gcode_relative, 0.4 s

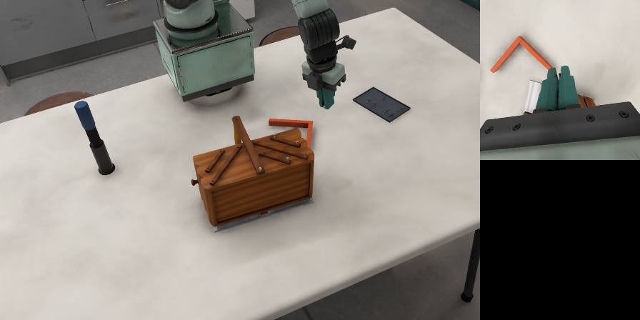R 437 179 180, -3 17 -98, 92 40 4, 6. Camera 1240 -337 920, -67 22 -70, 39 92 -8

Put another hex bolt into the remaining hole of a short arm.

G91 G1 X27.6 Y-79.1 Z34.7 A-11.6 B-5.9 C5.9 S0.2
